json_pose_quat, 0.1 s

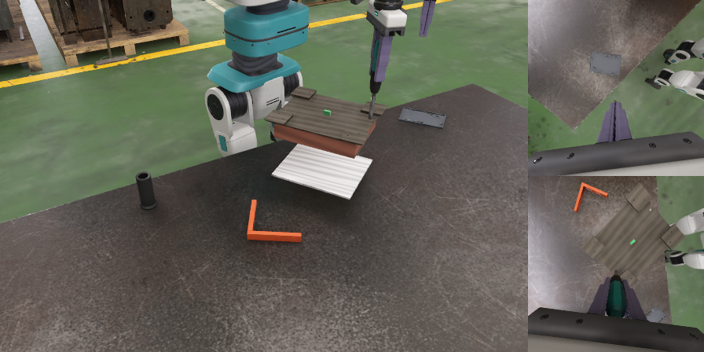R 582 -101 315, 0 0 -100, -85 52 0, 26. L 400 390 261, -1 1 -100, -76 -65 0, 2. Base. Camera 1230 -1032 802, -61 52 -59, 65 76 0
{"right": {"position": [0.582, -0.101, 0.315], "rotation": [0.001, 0.487, -0.873, 0.000], "gripper": 0.026}, "left": {"position": [0.400, 0.390, 0.261], "rotation": [0.003, -0.908, 0.420, 0.005], "gripper": 0.002}, "base": [0.000, 0.000, 0.000]}

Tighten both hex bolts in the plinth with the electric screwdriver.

{"right": {"position": [0.583, -0.101, 0.315], "rotation": [0.000, 0.488, -0.873, 0.000], "gripper": 0.017}, "left": {"position": [0.400, 0.390, 0.262], "gripper": 0.000}}
